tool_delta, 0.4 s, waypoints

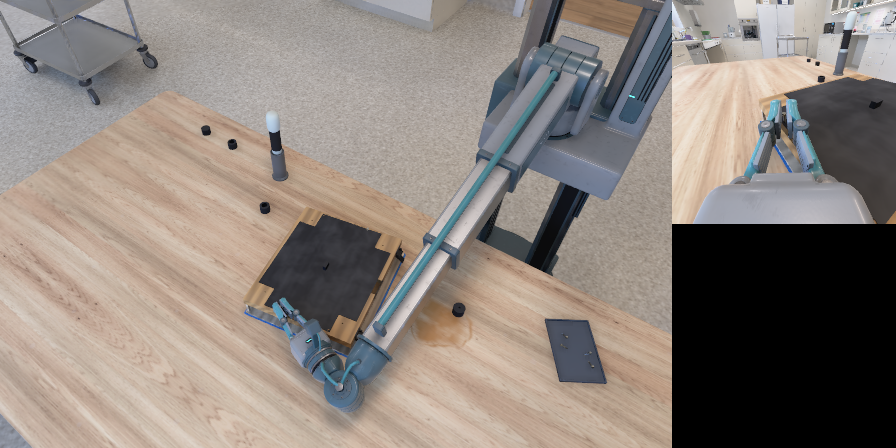R -132 948 578, -59 -2 81, 81 -1 59, 6. Base. Camera 1032, -1 76 65, 100 2 0

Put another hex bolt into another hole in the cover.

R502500500500500500494 B500500500
